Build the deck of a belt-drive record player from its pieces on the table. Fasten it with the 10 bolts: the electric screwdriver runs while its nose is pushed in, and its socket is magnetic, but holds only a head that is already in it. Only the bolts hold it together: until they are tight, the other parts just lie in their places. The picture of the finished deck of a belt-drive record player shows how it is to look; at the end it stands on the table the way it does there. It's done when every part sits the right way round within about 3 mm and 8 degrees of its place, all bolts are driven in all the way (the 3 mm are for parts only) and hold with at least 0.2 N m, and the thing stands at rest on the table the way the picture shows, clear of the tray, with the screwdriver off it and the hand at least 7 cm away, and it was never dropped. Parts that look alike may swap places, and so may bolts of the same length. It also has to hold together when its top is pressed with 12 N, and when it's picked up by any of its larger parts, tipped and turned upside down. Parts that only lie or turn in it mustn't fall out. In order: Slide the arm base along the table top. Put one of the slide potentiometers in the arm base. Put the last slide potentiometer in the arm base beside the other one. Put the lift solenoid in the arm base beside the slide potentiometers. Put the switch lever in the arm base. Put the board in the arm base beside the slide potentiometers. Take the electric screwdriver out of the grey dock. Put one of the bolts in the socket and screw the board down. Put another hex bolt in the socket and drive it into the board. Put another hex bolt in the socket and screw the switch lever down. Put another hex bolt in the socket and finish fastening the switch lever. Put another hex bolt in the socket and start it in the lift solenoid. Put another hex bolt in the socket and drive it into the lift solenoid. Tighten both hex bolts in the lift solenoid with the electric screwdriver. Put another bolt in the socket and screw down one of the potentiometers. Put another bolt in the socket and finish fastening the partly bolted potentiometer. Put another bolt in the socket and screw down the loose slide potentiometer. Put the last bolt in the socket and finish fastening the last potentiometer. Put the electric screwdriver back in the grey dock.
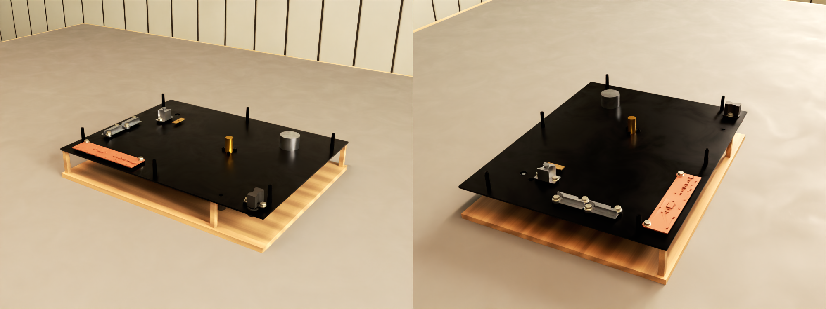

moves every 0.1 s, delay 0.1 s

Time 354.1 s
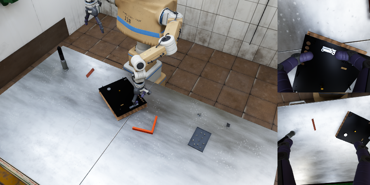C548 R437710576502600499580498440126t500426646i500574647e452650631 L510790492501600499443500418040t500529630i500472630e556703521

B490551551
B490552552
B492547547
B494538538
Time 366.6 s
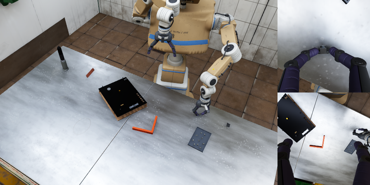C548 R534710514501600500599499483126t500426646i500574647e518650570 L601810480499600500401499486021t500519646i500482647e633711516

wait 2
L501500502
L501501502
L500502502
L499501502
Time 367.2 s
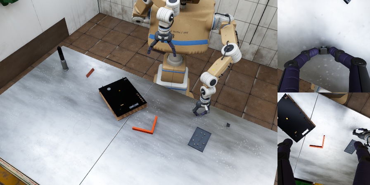C548 R534710514501600500599499483126t500426646i500574647e518650570 L601810480499600500401499486021t500519646i500482647e633712516

L499501501
L500501501
L500498502
hold
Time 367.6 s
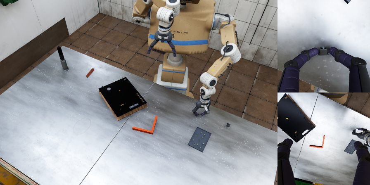C548 R534710514501600500599499483126t500426646i500574647e518650570 L601811480499600500401499486021t500519646i500481646e633712516

L500498501
hold
hold
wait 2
L500499501
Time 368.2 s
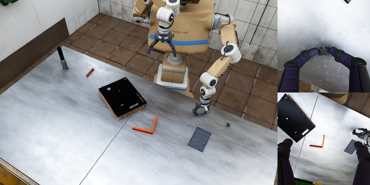C548 R534710514501600500599499483126t500426646i500574647e518650570 L601811480499600500401499486021t500519646i500481647e633712516

Lt500495500i500505500
hold
Lt500494500i500505500
Lt500495500i500505500
Lt500495500i500505500
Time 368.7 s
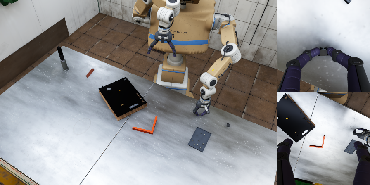C548 R534710514501600500599499483126t500426646i500574647e518650570 L601811480499600500401499486010t500513646i500486647e633712516

Lt500499500i500501500
Lt500496498i500507497
Lt500492496i500513494
Lt500490495i500516493
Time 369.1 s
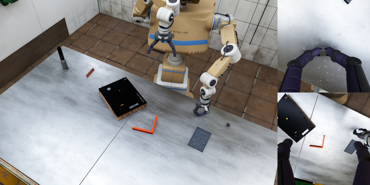C548 R534710514501600500599499483126t500426646i500574647e518650570 L601811480499600500401499486004t500510646i500489646e633712516

hold
Lt500491496
hold
hold
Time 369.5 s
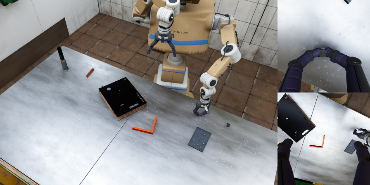C548 R534710514501600500599499483126t500426646i500574647e518650570 L601811480499600500401499486002t500509645i500490645e633712516

hold
hold
hold
hold
hold
hold
hold
hold
hold
hold
hold
hold
hold
hold
hold
hold
hold
hold
hold
hold
hold
hold
hold
hold
hold
hold
hold
hold
hold
hold
Lt500492497
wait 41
L500495501
L500488501
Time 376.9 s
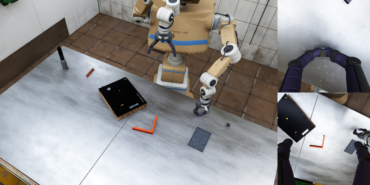C548 R534710514501600500599499483126t500426646i500574647e518650570 L601811480499600500401499486002t500509645i500490645e633712516

L500478502
L500466503500501500500
L497457504501503501500
L489457506502508504500
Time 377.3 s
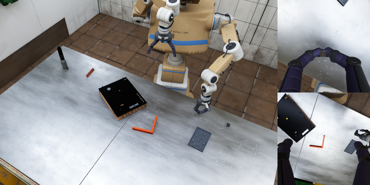C548 R534710514501600500599499483126t500426646i500574647e518650570 L601800480499600500401499487002t500509645i500490645e636703515

R498501501500500499500t500504500i500497500 L481461509502513507500
R496505500502501495500t500510503i500485504 L473467514502519510500
R494511498505502490500t500519505i500470506 L467472518502523513500
R490518496507503485500t500529504i500455503 L463474519501525515500
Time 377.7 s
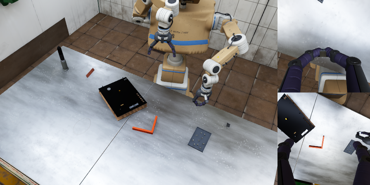C548 R534712514506600502598494482116t500433648i500565649e513651568 L592785485487599504401487509002t500509645i500490645e639694516

R487524494509503481500t500524502i500464500 L461473519500527516500
R486526495511503479500t500520498i500470494 L461473519499526516500
R487528495512504478500t500521494i500468482 L461472519497526518500
R488527493511504479500t500499496i500515497 L463474518496525518500
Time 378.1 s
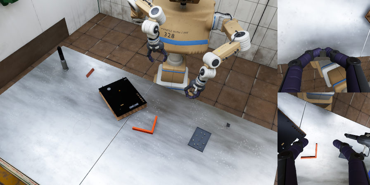C548 R530722511534593515592470475039t500464650i500520648e494661557 L575774493468594512417466545002t500509645i500490645e641691517

R488527492512504479500t500482497i500515501 L464475518494525519500
R488528492512503479500t500491499 L464475520493524520500
R491528493511503480500t500512499i500498501 L465475521492523520500
R496525498509503484500t500512500i500496501 L465475519491522520500
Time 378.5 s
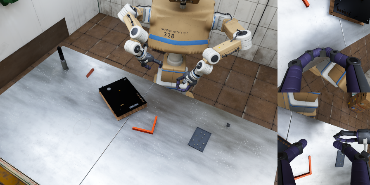C548 R525733507561574528578449464054t500458646i500528646e485678549 L559763501449584519451453573002t500509645i500490645e643691517

R501522503506502489500t500512500 L465476518490520520500
R508518505503501494500t500504499i500493498 L466479518490517519500
R513515506502500497500t500514496i500478492 L470482516492514517500
R514512507t500523492i500466485 L479486512493511513500
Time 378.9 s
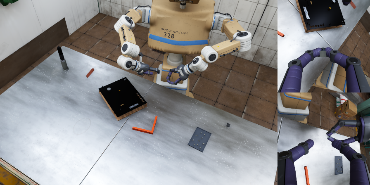C548 R527742508572562532569442457032t500473646i500521646e482687546 L544754509433570525487456589002t500509645i500490645e642693517

R512509506t500521492i500473487 L487490508494508509500
Rt500493504i500518507 L495494504496504505500
R502500503
L501499501
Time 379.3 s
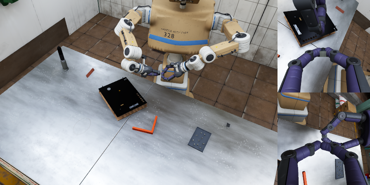C548 R531745509572561532569441457008t500483644i500508642e481689546 L539751512428565527500462593002t500509645i500490645e641694516

Rt500496501i500509502
hold
hold
hold
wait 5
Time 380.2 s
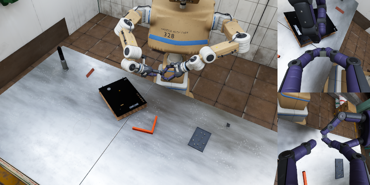C548 R531745509572561532569441457030t500476646i500523647e481689546 L539751512428564527500462592002t500509645i500490645e641694516

hold
hold
hold
hold
hold
hold
hold
hold
hold
hold
hold
hold
hold
hold
hold
hold
hold
hold
hold
hold
hold
hold
hold
hold
hold
hold
hold
hold
hold
hold
hold
hold
hold
hold
hold
hold
hold
hold
hold
hold
hold
hold
hold
hold
hold
hold
hold
hold
hold
hold
hold
hold
Lt500491496
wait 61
R503500503498500500500
R508502506494497502500
R512504509491495504500t500502499i500497499
R512505510492495503500t500505499i500492498
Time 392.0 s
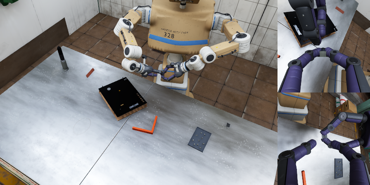C548 R532747510570564531571441462029t500477646i500523647e479689547 L539751512428564527500462592002t500509645i500490645e641694516

R511505510494497502500t500509497i500487496
R509506509t500514495i500480492
R507505507t500498501i500504502
Ri500510504
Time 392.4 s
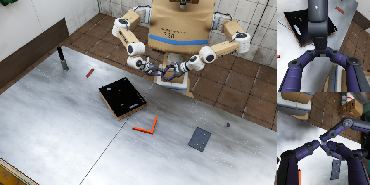C548 R537749512567568529574440469004t500488642i500509642e475691548 L539751512428564527500462592002t500509645i500490645e641694516

R502501503t500491504i500514506
Ri500509503
Rt500499500i500502500 Lt500492496
Ri500499499
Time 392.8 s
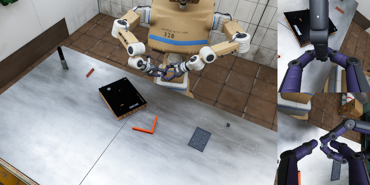C548 R537750513567568529574440469027t500479646i500522648e475692547 L539751512428564527500462592002t500509645i500490645e641694516

Ri500498499
hold
Ri500499500
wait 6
R501499502
R502499501
hold
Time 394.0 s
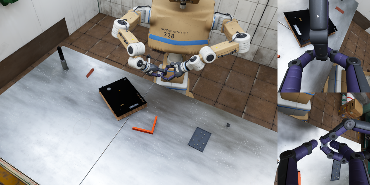C548 R537750513567568529574440469024t500479646i500520647e476692547 L539751512428564527500462592002t500509645i500490645e641694516

R501499502
hold
hold
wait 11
R501499501
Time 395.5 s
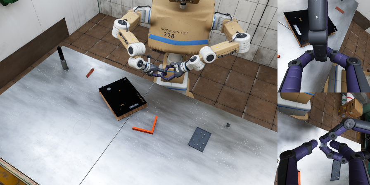C548 R537750513567568529574440469024t500479646i500520647e476692547 L539751512428564527500462592002t500509645i500490645e641694516

hold
hold
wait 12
Rt500504500i500495500
hold
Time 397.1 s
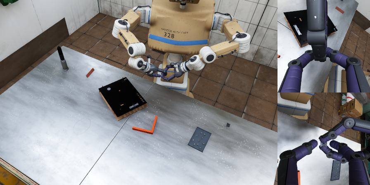C548 R537750512567568529574440469022t500480646i500519647e476692547 L539751512428564527500462592002t500509645i500490645e641694516

Rt500504500i500495500 Lt500492497
Rt500504500i500495500
Rt500504500i500495500
Rt500504500i500495500
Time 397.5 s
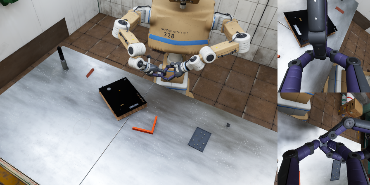C548 R537750512567568529574440469011t500485646i500513647e476692547 L539751512428564527500462592002t500509645i500490645e641694516

Rt500501500i500498499
Rt500504498i500492496
Rt500508496i500486494
Rt500510496i500484493
hold
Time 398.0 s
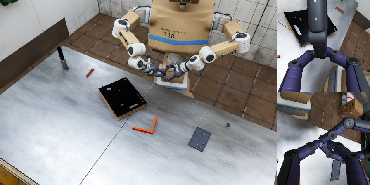C548 R537750512567568529574440469009t500486646i500512646e476692547 L539751512428564527500462592002t500509645i500490646e641694516

Rt500510496
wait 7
Lt500496498i500508497
Lt500499500i500501500
Lt500502500i500498500
Lt500504500i500496500
Lt500507500i500494500
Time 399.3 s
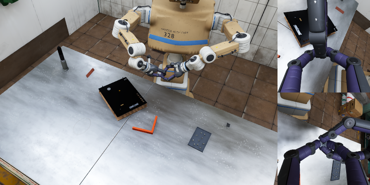C548 R537750512567568529574440469008t500487645i500511646e476692547 L539751512428564527500462592007t500511645i500487646e641694516

Lt500508500i500493500
Lt500505500i500497500
hold
Lt500500501
Li500500501
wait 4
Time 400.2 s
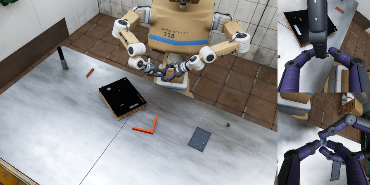C548 R537750512567568529574440469008t500487645i500511646e476692547 L539751512428564527500462592019t500518646i500482647e641694516

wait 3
L503497501
L508492500
L513487498
L517484495
L516484495
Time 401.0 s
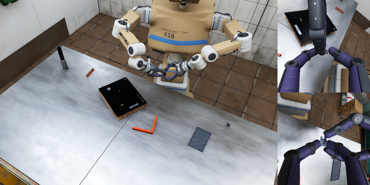C548 R537750512567568529574440469008t500487645i500512646e476692547 L543747511428564527500462592019t500518646i500482647e646691517

L513486497
L508491500
hold
hold
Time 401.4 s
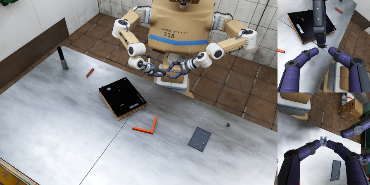C548 R537750512567568529574440469008t500487645i500511646e476692547 L548743509428564527500462592019t500518646i500482647e649689518

L500499501
hold
hold
hold
hold
hold
hold
hold
hold
hold
hold
hold
hold
hold
hold
hold
hold
hold
hold
Ri500486494
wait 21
Rt500511495
hold
hold
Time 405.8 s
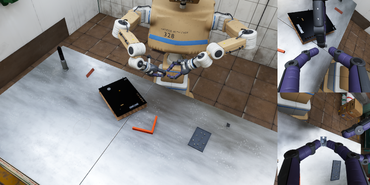C548 R537750512567568529574440469008t500487645i500512646e476692547 L548743509428564527500462592019t500518646i500482647e649689518

Rt500510496
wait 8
R498500502500500501500 L501499501501499499500
R491505500501502504500 L504499500505494497500
R483510496501504508500 L507499500510488494500
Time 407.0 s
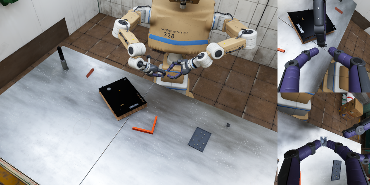C548 R536751512566570528575442468008t500487645i500512646e477691547 L548743509429565526496459591019t500518646i500482647e649689518

R476516493502507512500 L512500498517481490500
R469520491502510516500 L515501497522475487500
R464523489501513518500 L517501497524471486500
R461525488501514518500 L518500498525469486500
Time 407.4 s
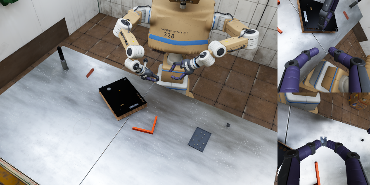C548 R523760507554581522580459456008t500487645i500512646e479690547 L554744507432570522459439568019t500518646i500482647e652689518

R460527489501514518500 L519499497524468486500
R460527489500514518500 L519500497524467486500
R461526489499514518500 L518500497523467487500
R461526488498515518500 L518500497523466488500
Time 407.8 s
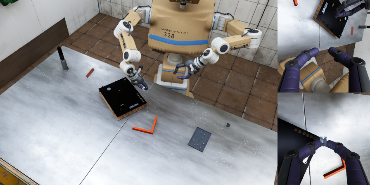C548 R505773501536592514576480439008t500487645i500512646e480694545 L562744505438577516425436517019t500518646i500482647e655689519

R462526487497515517500 L518500497522465489500
R461526487496516517500 L518501497521464489500
R461526488495516517500 L517501498520464490500
R463527491495515515500 L517500498520464490500e502497502
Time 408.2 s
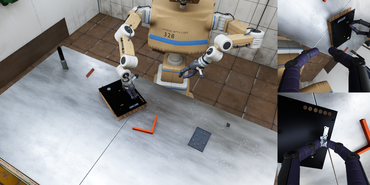C548 R488785495515599505564494423008t500487645i500512646e481700544 L569745502444582510423452457019t500518646i500482647e658689520

R470529493495512512500 L518500498520463491500
R478529495496509509500 L519500497518463492500
R489524498497506506500 L518499497518462492500
R498516501 L517499498517462493500
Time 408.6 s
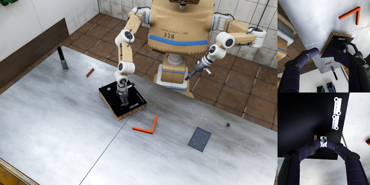C548 R478797491502600499553499415008t500487645i500512646e481708543 L577745500450587504455479413019t500518646i500482647e661689521

R501508503 L518500497516461493500e503494502
L519500497515461494500e504490504
L520500497515460495500e505489505
L520501498514460496500e505491505
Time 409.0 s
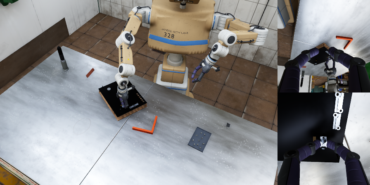C548 R478799491501600499552498415008t500487645i500512646e481710543 L585746498458591498510502401019t500518646i500482647e664686522

L520500497513459496500e504488506
L518499497512460497500
L517499497512460498500e502490505
L518500498511459498500
